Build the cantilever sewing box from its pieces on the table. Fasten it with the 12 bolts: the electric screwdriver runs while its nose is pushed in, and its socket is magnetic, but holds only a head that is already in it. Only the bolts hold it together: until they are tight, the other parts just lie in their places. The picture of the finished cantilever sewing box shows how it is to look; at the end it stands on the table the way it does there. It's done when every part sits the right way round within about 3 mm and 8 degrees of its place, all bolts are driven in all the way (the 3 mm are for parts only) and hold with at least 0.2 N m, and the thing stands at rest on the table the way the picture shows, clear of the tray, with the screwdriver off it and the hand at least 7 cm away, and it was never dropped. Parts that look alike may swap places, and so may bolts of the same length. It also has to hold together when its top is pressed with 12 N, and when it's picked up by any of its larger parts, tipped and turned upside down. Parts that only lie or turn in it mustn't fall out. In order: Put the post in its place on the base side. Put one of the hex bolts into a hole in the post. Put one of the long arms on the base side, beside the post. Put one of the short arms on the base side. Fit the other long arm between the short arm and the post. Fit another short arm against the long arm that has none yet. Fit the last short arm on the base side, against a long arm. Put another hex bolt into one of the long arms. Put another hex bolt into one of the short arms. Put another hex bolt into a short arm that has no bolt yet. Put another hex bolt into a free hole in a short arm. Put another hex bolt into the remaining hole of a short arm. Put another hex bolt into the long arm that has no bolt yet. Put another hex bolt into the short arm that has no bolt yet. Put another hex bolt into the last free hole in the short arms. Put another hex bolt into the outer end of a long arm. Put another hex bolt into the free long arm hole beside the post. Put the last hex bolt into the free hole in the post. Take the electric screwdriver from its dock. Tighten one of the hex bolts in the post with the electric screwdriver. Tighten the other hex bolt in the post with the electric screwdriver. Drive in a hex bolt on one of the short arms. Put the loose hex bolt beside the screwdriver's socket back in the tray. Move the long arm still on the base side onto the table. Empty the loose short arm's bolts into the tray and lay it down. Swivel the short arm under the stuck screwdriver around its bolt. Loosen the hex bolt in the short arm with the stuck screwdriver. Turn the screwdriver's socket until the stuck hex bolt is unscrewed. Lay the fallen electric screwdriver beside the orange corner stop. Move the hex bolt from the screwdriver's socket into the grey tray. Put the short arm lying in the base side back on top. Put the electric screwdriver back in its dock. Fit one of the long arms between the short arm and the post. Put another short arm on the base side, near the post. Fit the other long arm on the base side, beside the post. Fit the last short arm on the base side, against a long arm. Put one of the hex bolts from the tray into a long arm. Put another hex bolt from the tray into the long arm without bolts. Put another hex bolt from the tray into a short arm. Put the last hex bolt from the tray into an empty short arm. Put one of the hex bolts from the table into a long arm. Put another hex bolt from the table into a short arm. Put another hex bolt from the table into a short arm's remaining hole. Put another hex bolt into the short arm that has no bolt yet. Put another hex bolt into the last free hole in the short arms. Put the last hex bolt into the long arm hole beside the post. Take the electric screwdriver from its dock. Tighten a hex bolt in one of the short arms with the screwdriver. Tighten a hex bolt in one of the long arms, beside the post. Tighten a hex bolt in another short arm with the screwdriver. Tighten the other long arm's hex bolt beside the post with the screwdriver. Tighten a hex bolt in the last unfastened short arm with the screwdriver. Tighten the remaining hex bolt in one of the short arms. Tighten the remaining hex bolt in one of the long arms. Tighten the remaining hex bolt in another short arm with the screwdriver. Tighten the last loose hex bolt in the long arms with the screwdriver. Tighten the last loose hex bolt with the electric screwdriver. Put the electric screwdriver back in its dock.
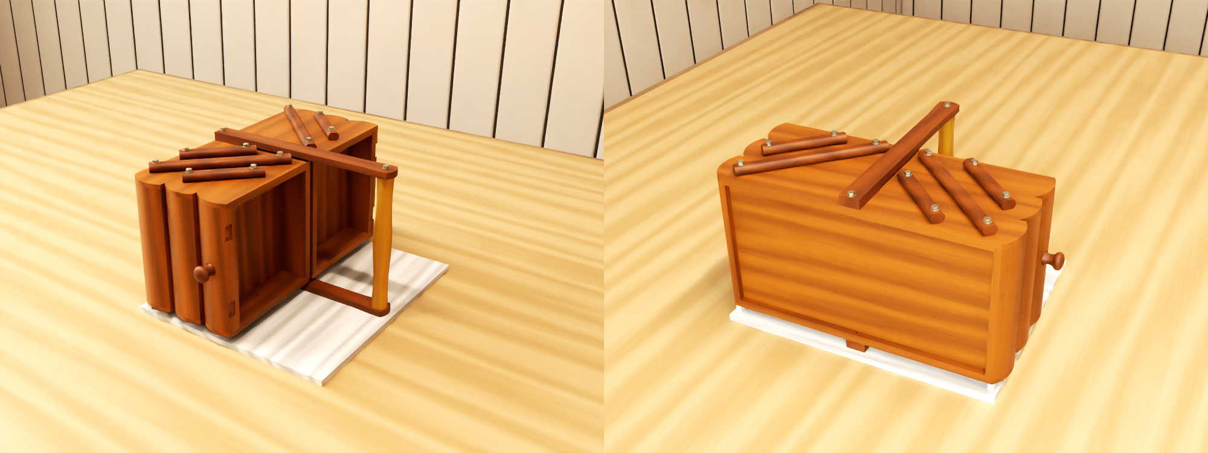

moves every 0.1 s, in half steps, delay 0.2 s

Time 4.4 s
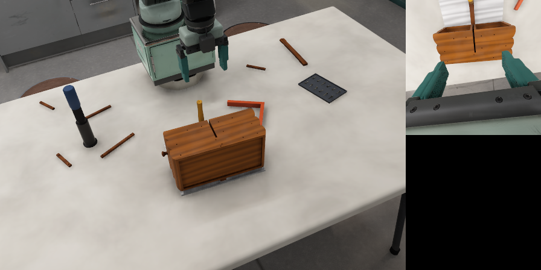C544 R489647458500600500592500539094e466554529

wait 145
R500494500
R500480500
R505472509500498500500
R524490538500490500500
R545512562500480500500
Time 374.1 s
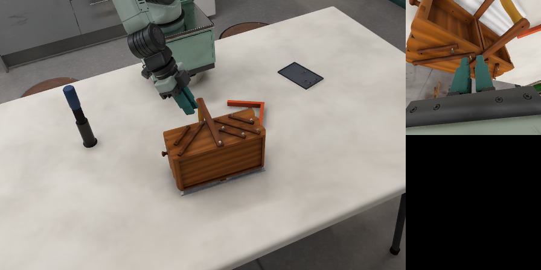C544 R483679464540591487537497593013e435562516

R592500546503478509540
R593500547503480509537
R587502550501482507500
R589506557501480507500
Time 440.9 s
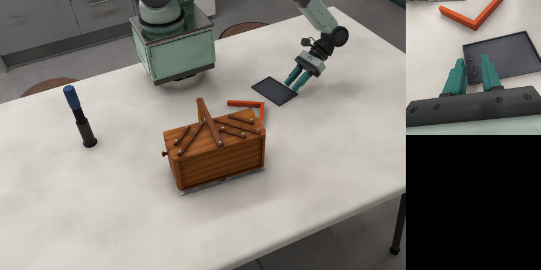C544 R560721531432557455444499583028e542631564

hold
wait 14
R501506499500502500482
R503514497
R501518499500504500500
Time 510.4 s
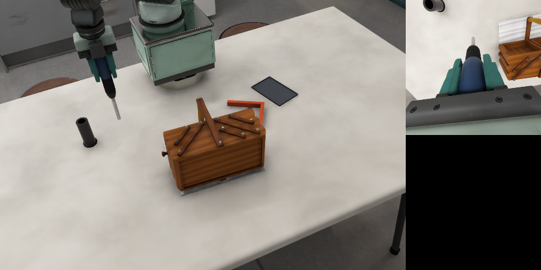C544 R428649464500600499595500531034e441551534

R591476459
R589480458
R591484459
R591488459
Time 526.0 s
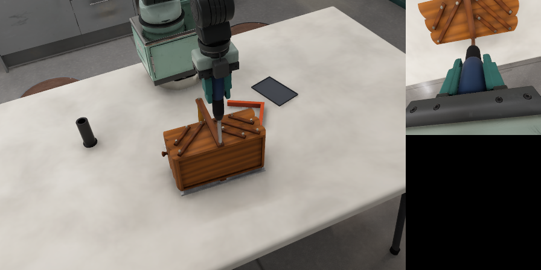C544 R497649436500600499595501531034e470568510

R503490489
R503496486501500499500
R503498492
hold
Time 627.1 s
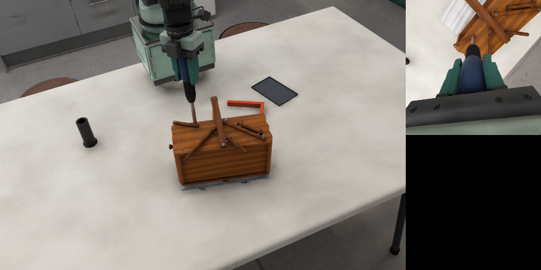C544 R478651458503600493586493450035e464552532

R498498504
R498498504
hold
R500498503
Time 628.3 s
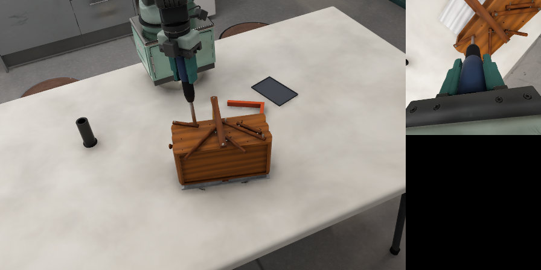C544 R477651458505600492586492450035e463552533

hold
hold
R500498503
R500500503497500494500
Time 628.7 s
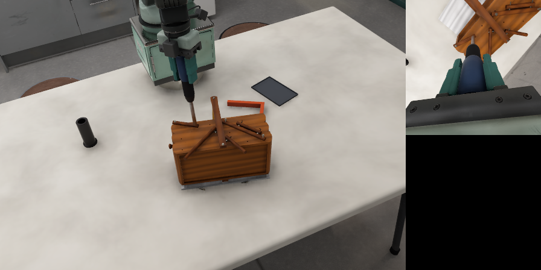C544 R477651458505600492586492450035e463552533

R497500503496500493500
R496500504496500493500
R494500505495500491500
R494502505493500490500
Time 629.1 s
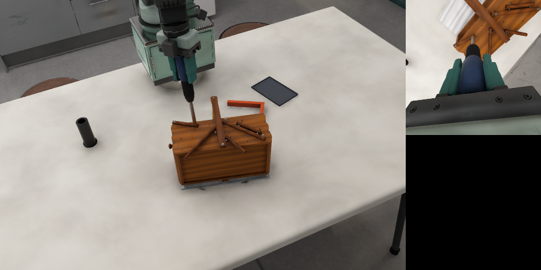C544 R476651459506599491586491450035e463551534

R496504504496500490500
R496504504496500490500
R497504506495500489500
R498506504
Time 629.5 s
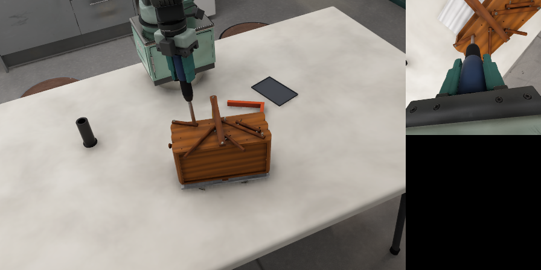C544 R475651459508599490586488450035e461551535

R498504504
R500504503
hold
hold
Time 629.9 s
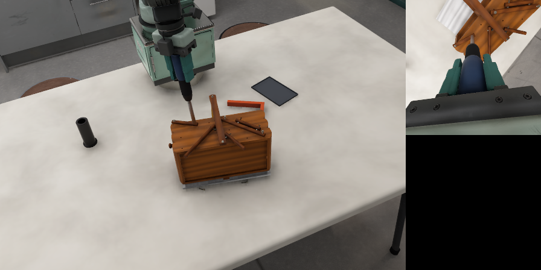C544 R475651460509599488586487450035e461550536

hold
hold
hold
hold
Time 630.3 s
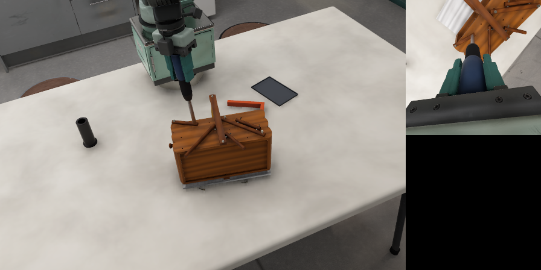C544 R475651459509599488586487450035e461550536

hold
hold
hold
hold
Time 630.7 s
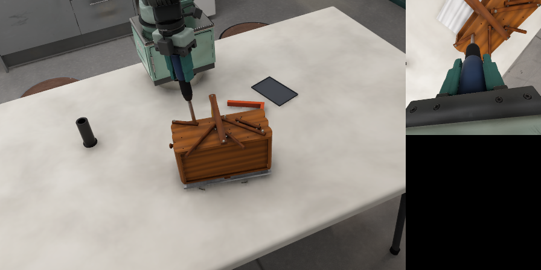C544 R475651460509599488586487450034e461550536

hold
R498504504497500491500
R497506506496500490500
R497506506496500490500
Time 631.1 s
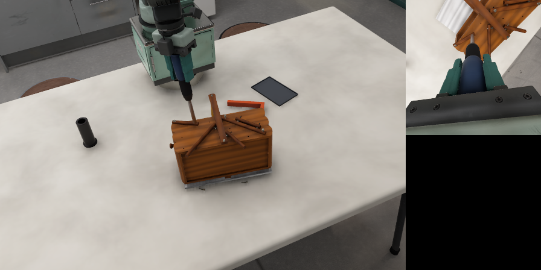C544 R475651460509599488586486450034e461550536

R497504506495500489500
R496506507495500489500
R496506507496502487500
R497506508499502484500
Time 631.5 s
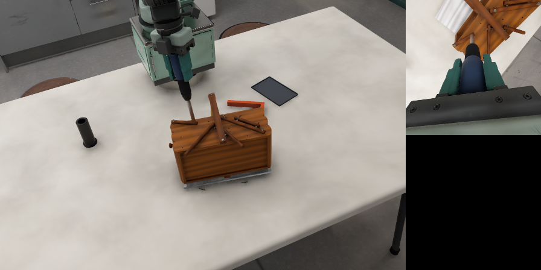C544 R473651460510598486586484452035e460550537

R500508508499502484500
R501508510499502484500
hold
R501508507
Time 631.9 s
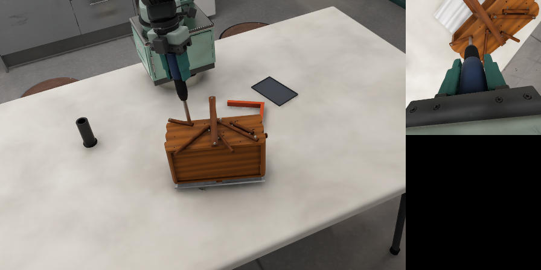C544 R472651460512598483586481452038e458549539

hold
hold
hold
hold
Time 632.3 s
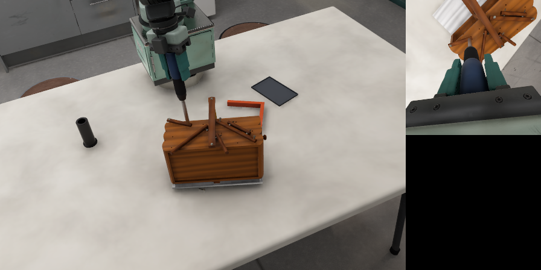C544 R472651460513598483586481452038e458549538

R503506506
hold
hold
hold
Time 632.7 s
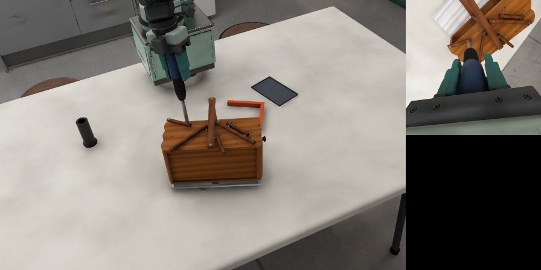C544 R472651461514598484585480451039e458549538

hold
hold
hold
hold
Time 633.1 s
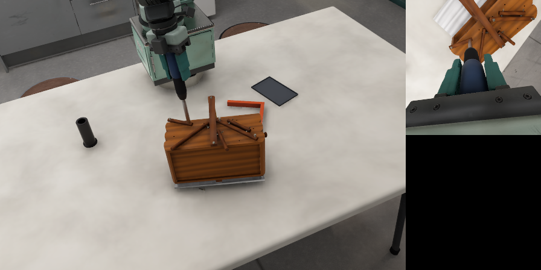C544 R472651461515598485585480451038e458549538

R500506503
R500504503
hold
hold
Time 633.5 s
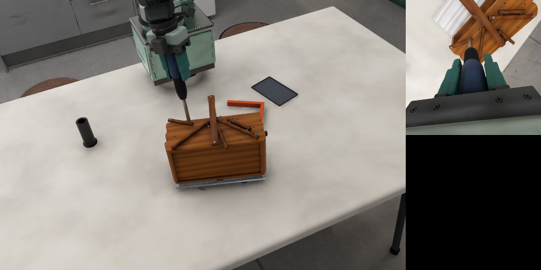C544 R472651461514598485585480451038e458549538

hold
hold
hold
hold
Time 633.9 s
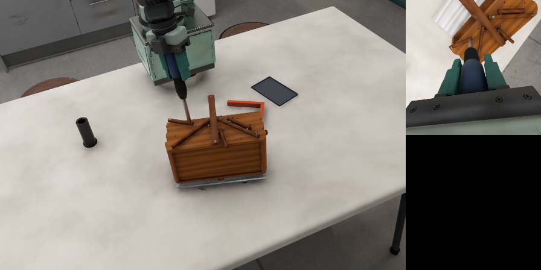C544 R472651461515598485585479451038e458549538

R501506501
hold
R500502503
hold
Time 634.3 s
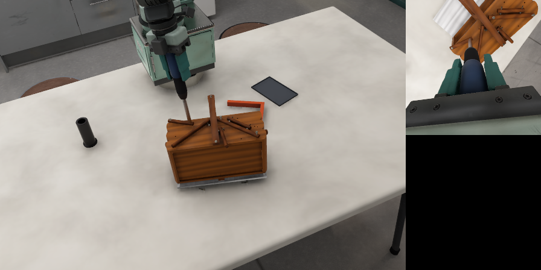C544 R472651461515598485585480451037e458549538

hold
hold
hold
hold
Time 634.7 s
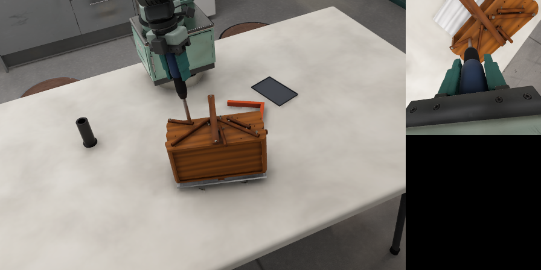C544 R472651461515598485585479451038e458549538

hold
hold
hold
hold
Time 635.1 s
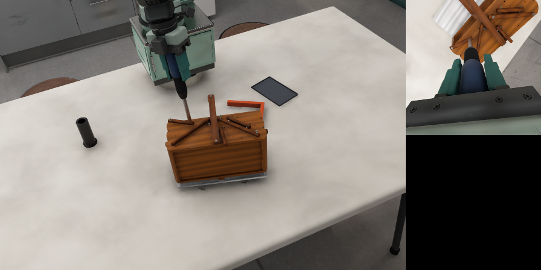C544 R472651461515598485585479451037e458549538

hold
hold
hold
hold
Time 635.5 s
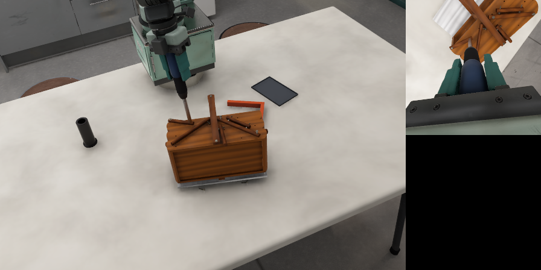C544 R472651461515598485585479451037e458549538

R501502501
hold
hold
hold
